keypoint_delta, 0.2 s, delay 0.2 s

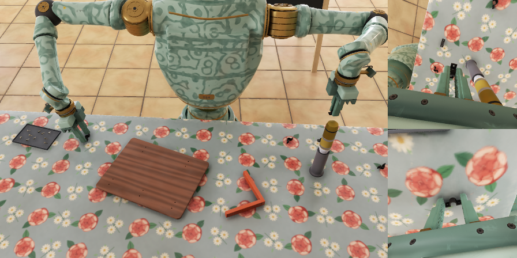R -415 996 963, 28 96 -3, 11 0 99, 32. L 444 819 895, 0 100 1, 8 1 -100, 11. Base. Camera 1012, -1 71 71, 100 1 0

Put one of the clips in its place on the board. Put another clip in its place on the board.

R500500500501500505500500496 L411471486503499508493499494
